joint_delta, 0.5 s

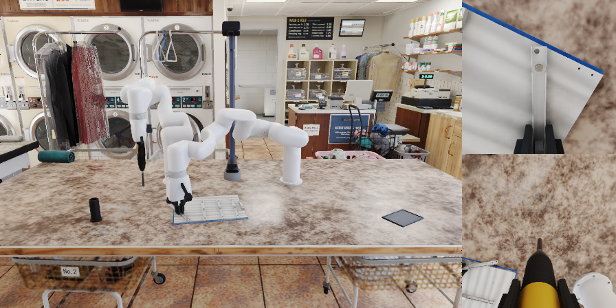R joints 22 -54 -33 148 -26 82 70, 300 -430 250, 0 1 -100, -91 -42 0, 35. L joints -100 -75 118 54 60 77 68, 471 -231 34, 1 1 -100, 56 -83 0, 11. Camera 1715 -6 627, -96 0 -27, 0 100 0

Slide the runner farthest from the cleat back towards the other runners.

R500500501498501502500465 L500500500500500500500489
